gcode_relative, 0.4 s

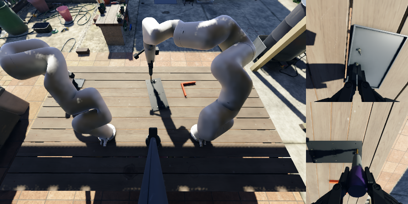R 508 22 219, 0 1 -100, 98 21 0, 34. L 471 685 28, 0 -2 -100, 99 15 0, 2. Camera -97 0 788, 46 0 -89, 0 -100 0

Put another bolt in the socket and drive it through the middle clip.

T1 G91 G1 X0.0 Y0.2 Z-0.7 A0.0 B0.0 C0.0 S0.0
T2 G91 G1 X0.0 Y0.0 Z0.0 A0.0 B0.0 C0.0 S0.0
